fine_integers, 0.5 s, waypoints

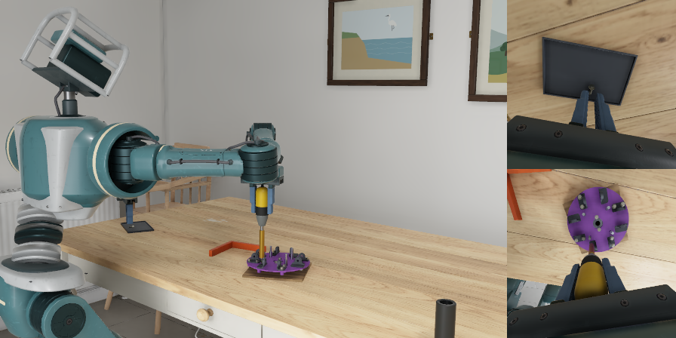R 430 -303 191, 1 1 -100, 41 -91 0, 36. L 490 411 35, 0 0 -100, -46 -89 0, 12. Base. Camera -783 -1405 543, 72 68 -14, 68 -73 0
43043,-30343,19102,-30661,-6534,-115,3591,49032,41079,3497,30494,-7439,-33,1241,0,0,0

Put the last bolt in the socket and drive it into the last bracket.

43175,-30166,19000,-30660,-6533,-118,0,48868,41411,1970,30491,-7439,-29,1241,-4,-6,0
